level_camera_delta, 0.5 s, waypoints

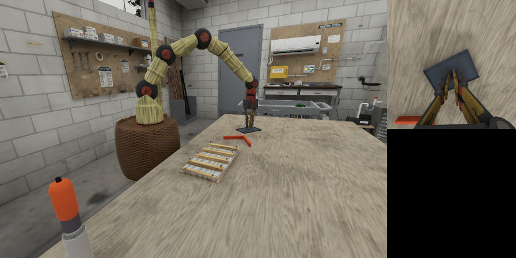R 373 341 1161, 0 100 0, 100 0 -1, 11. Base. Camera 1141, -1 29 96, 100 3 0

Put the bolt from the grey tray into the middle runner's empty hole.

R501518500500500500500 B500500500
